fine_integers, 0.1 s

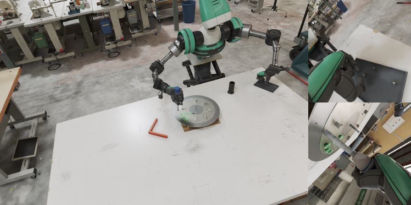R 622 -459 172, 99 -9 -9, 8 99 -14, 0, tips 35 64 103, 20 37 69, 5 36 69, -9 32 65, -22 30 62. L 491 255 14, 0 0 -100, 97 -24 0, 3, tips 17 -34 107, 18 -60 108, 6 -43 74, -10 -40 66, -22 -39 59. Base. Camera 1562 -770 1064, -75 12 -66, 26 96 -13
62218,-45914,17177,-368,16609,-1754,0,3521,6392,10254,2009,3731,6873,544,3597,6853,-931,3176,6478,-2164,2993,6216,49148,25476,1420,24733,19315,-22,279,1700,-3375,10694,1806,-6002,10791,636,-4306,7381,-1005,-3995,6597,-2161,-3904,5939,0,0,0

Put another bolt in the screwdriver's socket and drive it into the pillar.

62254,-45904,16695,-326,16511,-1735,0,3417,6588,10174,2176,4435,5677,564,4296,5753,-1021,4064,5263,-2250,3910,4839,49206,25428,1406,24742,19320,-24,312,1694,-3384,10693,1790,-6008,10749,630,-4320,7406,-1013,-3997,6527,-2137,-3920,5898,5,0,0
